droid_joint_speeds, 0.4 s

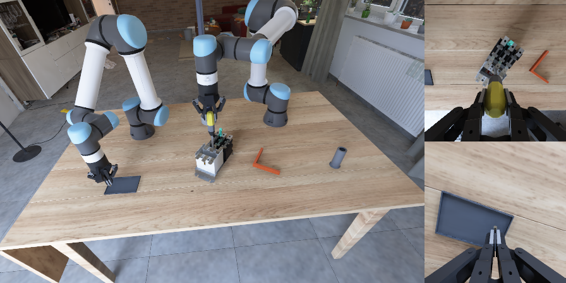R joints -27 5 133 138 90 134, 476 -488 57, 1 0 -100, 32 -95 1, 2. L joints 37 4 93 97 90 37, 391 -1 299, -1 0 -100, 0 100 0, 30. Camera 1102 -23 760, -76 2 -65, 8 100 -6

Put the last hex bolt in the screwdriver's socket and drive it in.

[0.01, -0.03, 0.00, -0.05, -0.04, -0.05, 1.00, 0.00, 0.00, -0.01, -0.01, 0.00, 0.00, 1.00]
